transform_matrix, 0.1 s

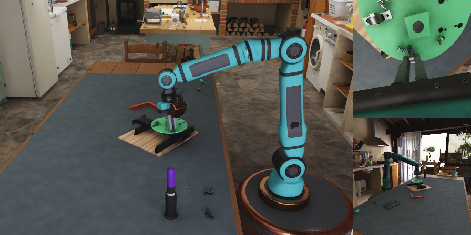R 642 90 108, -12 13 -98, -79 -61 1, 12. Base. Camera 526 1553 846, 6 -90 -43, -100 -7 1
matrix: 0.598 -0.793 -0.117 0.642 -0.782 -0.609 0.131 0.090 -0.175 0.013 -0.984 0.108; gripper: 0.012
base: 0.000 0.000 0.000

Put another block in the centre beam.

matrix: 0.598 -0.793 -0.117 0.642 -0.782 -0.609 0.132 0.090 -0.176 0.013 -0.984 0.105; gripper: 0.007
